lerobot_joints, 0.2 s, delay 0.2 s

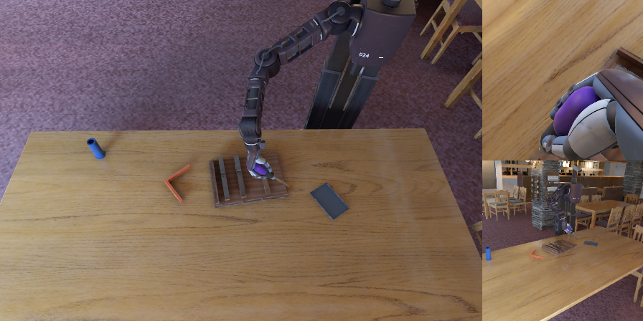R joints 61 52 -69 57 94 -53 64, 598 -319 194, 9 77 -64, 56 -57 -60, 19, tips 13 22 105, 20 51 104, 6 57 105, -8 36 47, -18 35 43. Torso joints 768. Base. Camera 1162 -314 1180, -52 -9 -85, -21 98 2
{"j1.pos": 60.6, "j2.pos": 51.7, "j3.pos": -69.5, "j4.pos": 57.0, "j5.pos": 94.4, "j6.pos": -53.0, "j7.pos": 64.1, "grip.pos": 24, "thumb_x.pos": 13.0, "thumb_y.pos": 22.3, "thumb_z.pos": 104.5, "index_x.pos": 19.8, "index_y.pos": 51.2, "index_z.pos": 104.1, "middle_x.pos": 5.8, "middle_y.pos": 57.1, "middle_z.pos": 104.9, "ring_x.pos": -8.2, "ring_y.pos": 36.3, "ring_z.pos": 46.9, "little_x.pos": -18.0, "little_y.pos": 34.8, "little_z.pos": 42.6, "t1.pos": 768.1, "forward.pos": 0.0, "left.pos": 0.0, "turn_left.pos": 0.0}

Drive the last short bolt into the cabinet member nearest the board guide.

{"j1.pos": 61.2, "j2.pos": 56.9, "j3.pos": -67.6, "j4.pos": 58.2, "j5.pos": 91.3, "j6.pos": -50.6, "j7.pos": 48.4, "grip.pos": 6, "thumb_x.pos": 14.4, "thumb_y.pos": 37.1, "thumb_z.pos": 100.5, "index_x.pos": 18.9, "index_y.pos": 46.2, "index_z.pos": 102.5, "middle_x.pos": 5.1, "middle_y.pos": 45.5, "middle_z.pos": 100.5, "ring_x.pos": -8.2, "ring_y.pos": 36.0, "ring_z.pos": 47.0, "little_x.pos": -17.7, "little_y.pos": 34.8, "little_z.pos": 42.7, "t1.pos": 767.9, "forward.pos": 0.0, "left.pos": -0.1, "turn_left.pos": 0.0}
